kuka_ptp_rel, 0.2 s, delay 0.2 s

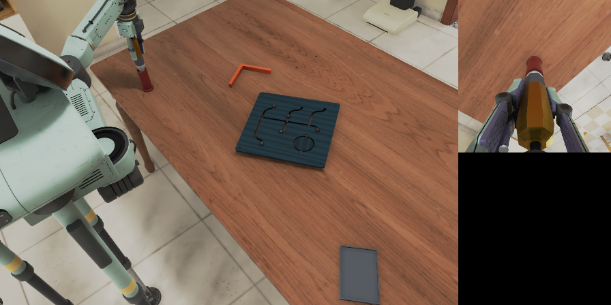R joints -88 102 84 58 -92 -104 78, 547 566 178, -7 7 -100, -74 -67 1, 33. Torso joints 604. Base. Camera 178 -700 1014, 31 57 -76, 80 -58 -11

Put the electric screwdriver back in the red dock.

PTP_REL {A1 -0.02, A2 -0.15, A3 0.01, A4 0.22, A5 0.08, A6 0.09, A7 -0.18}
GRIP(0.0)
